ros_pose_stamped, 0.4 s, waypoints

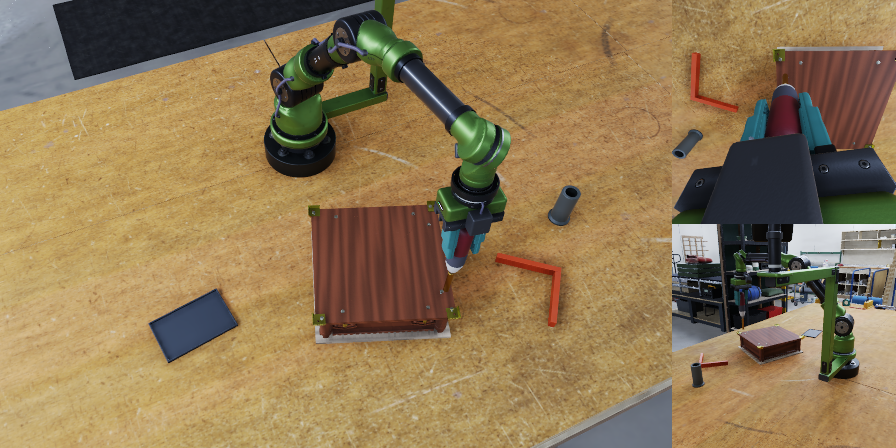R 526 79 264, 10 -3 -99, -19 -98 1, 33. Camera 943 -341 1097, -53 24 -81, 41 91 1
pose: {position: {x: 0.5260, y: 0.0790, z: 0.2643}, orientation: {x: 0.994, y: -0.093, z: 0.054, w: 0.008}}
gripper: {position: 0.0334}

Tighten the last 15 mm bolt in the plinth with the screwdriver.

pose: {position: {x: 0.5262, y: 0.0782, z: 0.2599}, orientation: {x: 0.994, y: -0.093, z: 0.053, w: 0.008}}
gripper: {position: 0.0245}
